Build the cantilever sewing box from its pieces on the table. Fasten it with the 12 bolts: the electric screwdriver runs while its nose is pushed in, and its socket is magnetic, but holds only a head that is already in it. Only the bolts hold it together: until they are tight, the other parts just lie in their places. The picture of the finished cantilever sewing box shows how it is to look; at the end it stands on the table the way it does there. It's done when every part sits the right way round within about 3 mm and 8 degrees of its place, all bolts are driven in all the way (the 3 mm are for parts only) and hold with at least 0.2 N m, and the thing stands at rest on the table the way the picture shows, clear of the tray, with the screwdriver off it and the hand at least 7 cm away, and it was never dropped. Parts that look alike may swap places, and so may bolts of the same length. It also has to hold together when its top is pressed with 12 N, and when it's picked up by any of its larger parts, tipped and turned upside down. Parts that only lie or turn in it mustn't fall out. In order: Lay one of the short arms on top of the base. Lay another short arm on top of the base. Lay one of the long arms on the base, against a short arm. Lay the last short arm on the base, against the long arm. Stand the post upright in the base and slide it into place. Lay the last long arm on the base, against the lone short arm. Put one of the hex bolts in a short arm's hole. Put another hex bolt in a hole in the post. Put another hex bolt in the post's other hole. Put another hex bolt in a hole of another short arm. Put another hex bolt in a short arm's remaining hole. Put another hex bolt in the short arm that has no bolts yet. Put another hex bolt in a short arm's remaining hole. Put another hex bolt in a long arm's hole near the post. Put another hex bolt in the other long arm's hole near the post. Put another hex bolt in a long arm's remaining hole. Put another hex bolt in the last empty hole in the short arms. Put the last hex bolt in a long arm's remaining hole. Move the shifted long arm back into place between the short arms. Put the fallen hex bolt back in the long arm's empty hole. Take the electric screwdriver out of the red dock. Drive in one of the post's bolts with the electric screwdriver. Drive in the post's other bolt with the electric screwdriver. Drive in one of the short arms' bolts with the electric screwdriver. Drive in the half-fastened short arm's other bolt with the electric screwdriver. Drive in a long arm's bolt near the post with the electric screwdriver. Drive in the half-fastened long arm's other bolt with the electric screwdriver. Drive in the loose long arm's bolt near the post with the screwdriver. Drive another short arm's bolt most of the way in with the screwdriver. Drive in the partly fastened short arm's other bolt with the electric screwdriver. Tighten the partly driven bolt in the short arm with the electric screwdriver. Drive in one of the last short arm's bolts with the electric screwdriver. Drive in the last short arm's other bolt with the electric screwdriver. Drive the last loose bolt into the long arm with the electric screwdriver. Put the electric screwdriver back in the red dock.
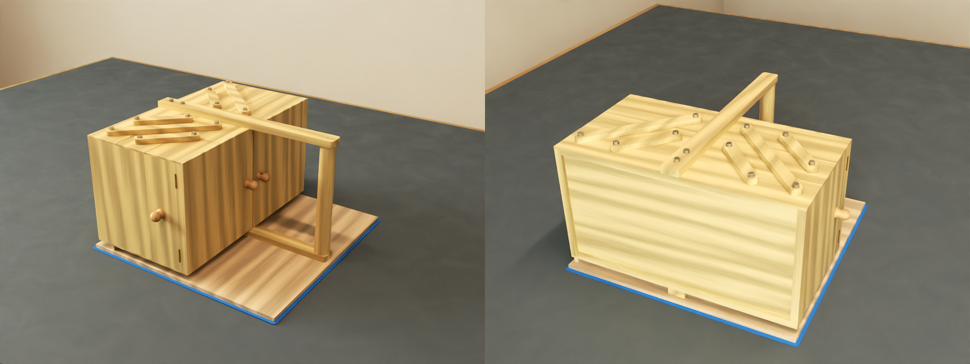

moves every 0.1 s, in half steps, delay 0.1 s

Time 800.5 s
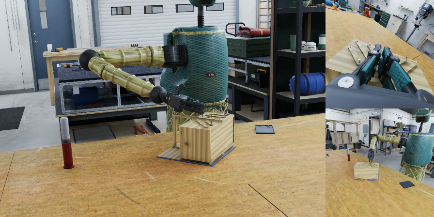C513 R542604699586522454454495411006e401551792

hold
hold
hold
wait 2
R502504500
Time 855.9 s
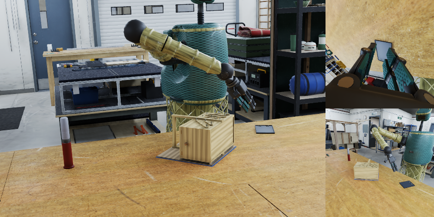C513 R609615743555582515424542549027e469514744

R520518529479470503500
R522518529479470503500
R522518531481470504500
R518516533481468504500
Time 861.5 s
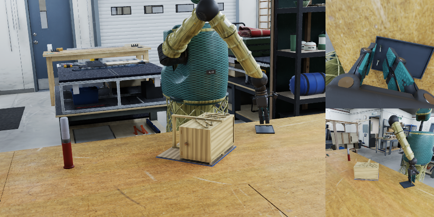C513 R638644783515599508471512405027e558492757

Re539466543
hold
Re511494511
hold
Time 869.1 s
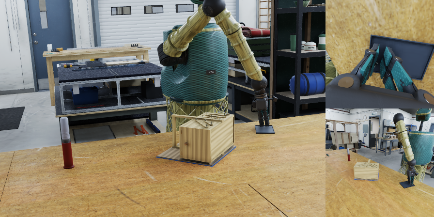C513 R637647781515599506467511406016e569487767

R500494502e487504488
Re467522463
Re462530455
Re458536452
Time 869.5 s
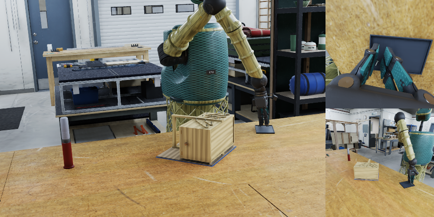C513 R637646781514599503462508408016e568486767

Re456538452
Re454546452
R500498498498504500511e465536463
R500494498492514503500e500500500
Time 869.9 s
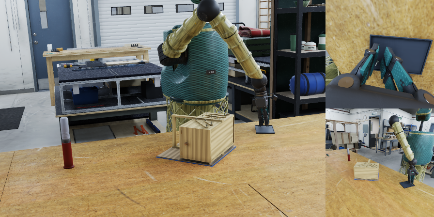C513 R637646781514599503462508408016e558494756

R500488500489522505500
R500490502489520505500
R500492500494512503500
R498496498498506502500
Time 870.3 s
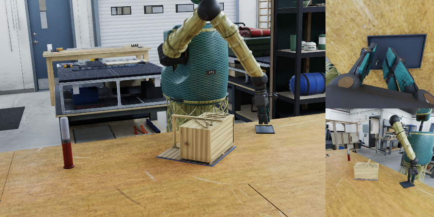C513 R637644781511599495451502413027e561491760

hold
hold
R502500502
hold
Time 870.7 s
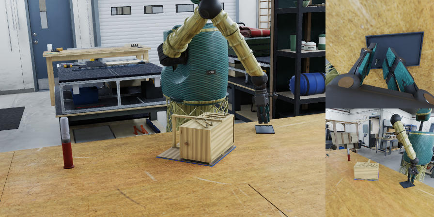C513 R637643781511599494448500414027e562490761

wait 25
R500500500
R500502500
R500504498500502500491
R502508498500504500500
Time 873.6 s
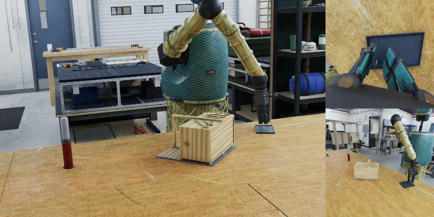C513 R637644781510599494448500414026e563490761

R502510500500506500490
R500512500
R500512500498504500500
R500512498
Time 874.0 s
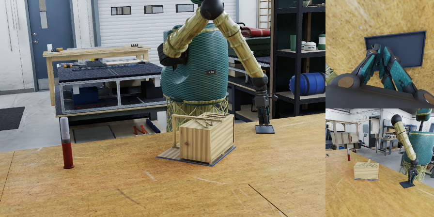C513 R637646780510599494445500416010e564491761

R502510500500502500500
R500508500
R498508500
R500506500
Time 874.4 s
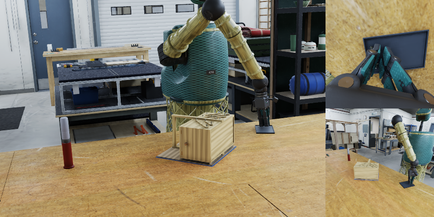C513 R637648780510599493444500417010e566492762

R500504500
R500504498
R498504500
R498504500
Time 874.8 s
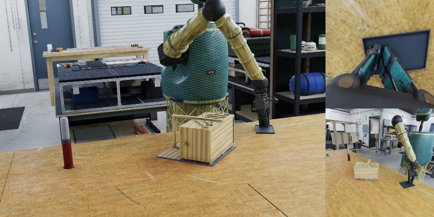C513 R637649780510599493444500417010e567493762

R500500500
hold
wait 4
R500500500500500500495
R500500500500500500495
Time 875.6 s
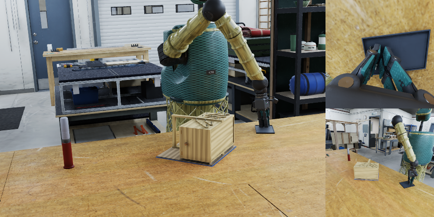C513 R637649780510599493444500417010e567493762

R500500500500500500493
hold
hold
hold
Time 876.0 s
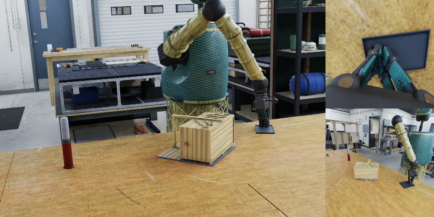C513 R637649780510599493444500417006e567493762

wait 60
R500494502
R498488500
R493478493
R486470486
R473462474498502498500
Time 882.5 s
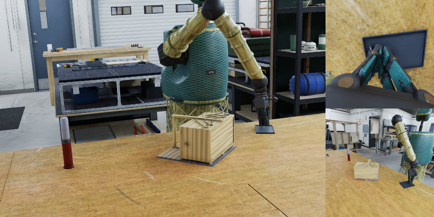C513 R637647780510599493444500417006e565491762

R464458465497504496500
R449454455495504493500e432456499
R439454445493504491500
R431454438492504487500e415448505
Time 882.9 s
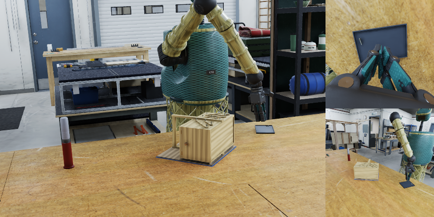C513 R629638772513599491442500418006e554483762

R430452436490504485500
R429452438488506482500e395462500
R433454441486506480500
R437458445485504480500
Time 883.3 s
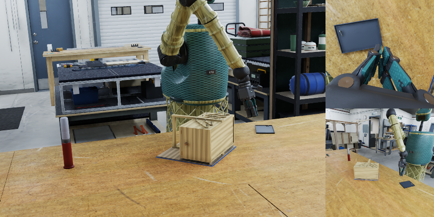C513 R614628759524596483440501420006e534473763

R442460450483502480500
R446462452483502478500
R447466457483504478500
R449470457483504476500
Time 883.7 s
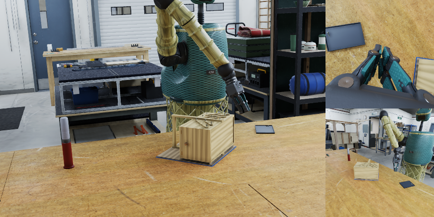C513 R601619748538588472438502421006e502476757

R453472457483502476500
R453472456481502473500
R453472456480502471500
R453470457480500471500
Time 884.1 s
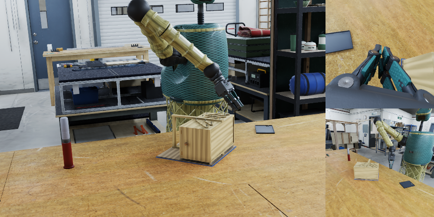C513 R591612739553575460437503422006e469491755

R461472463481500475500
R470478470485502480500e400586523
R479482475486500482500e406602522
R481484477488500484500e408620524
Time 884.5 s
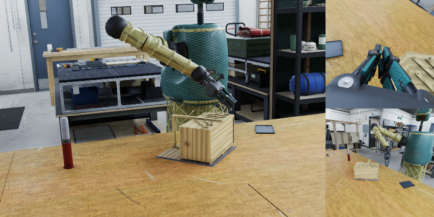C513 R582606731564559451437504422006e442510760

R482488482490500487500e422616524
R486492486491500489500e438602524
R491492489493500491500e451594522
R491492491493500491500e456590525
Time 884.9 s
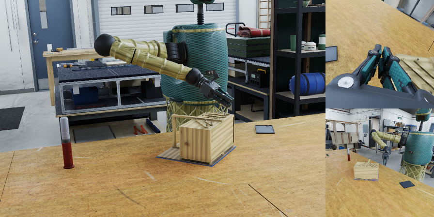C513 R578604727569549447437505422006e426532765

R489492489493500491500e460588525
R489494489493500491500e464588528
R491492489493500491500e468584528
R495496493493498491500e474584527
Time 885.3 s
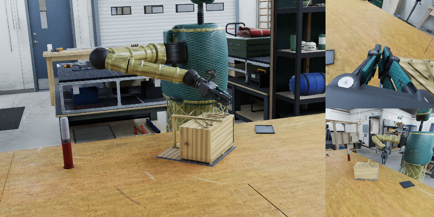C513 R576601724572542445437505422006e418550770

R495492493495498491500e478572525
R491494491495500491500e480566528
R489492490493500493500e484564532
R491496493493500493500e486566532
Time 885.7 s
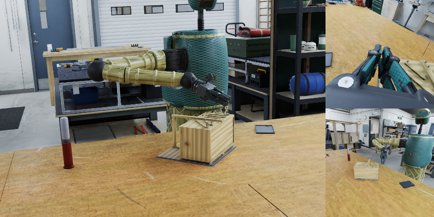C513 R574600723574536444438506422006e413565775

R491506493493500491500e487580537
R485510488493502489500e487590541
R482512485491502489500e486596543
R485504488491502489500e491594541
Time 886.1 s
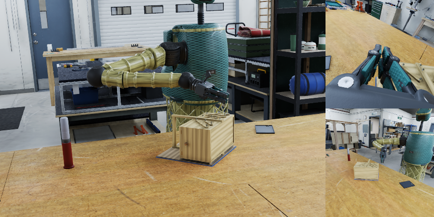C513 R572598721576531443438505421006e411574780

R489496489491500489500e495584540
R489494489491500491500e497578538
R489498490493502491500e499572536
R491498491493502491500e504560531
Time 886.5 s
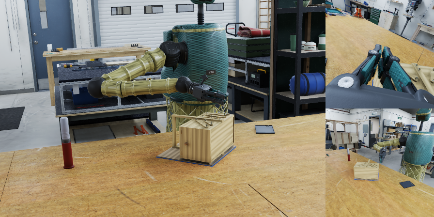C513 R569598719578522441439505421006e410591787

R493496491493500491500e504556529
R491496491493500491500e504560531
R487498488491502489500e507570539
R484498486490502487500e512578546
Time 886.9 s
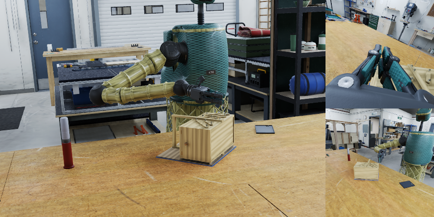C513 R567597717579515440439505421006e410603794

R484502486490500487500
R490504487493498491500e507540527
R497504492497498496500
R501508496
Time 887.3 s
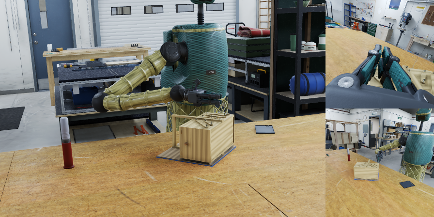C513 R563598713580505440439505421006e411614802

hold
R502502500
R502500500
hold
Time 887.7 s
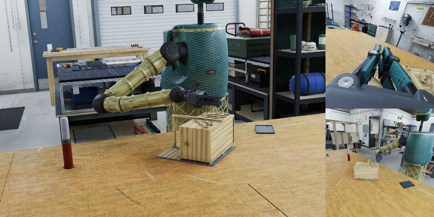C513 R563599713580504440440506420006e412615802

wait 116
R502500500
R506500501 B500500498
R508500501 B500500495
R510498501500498500500 B500500492
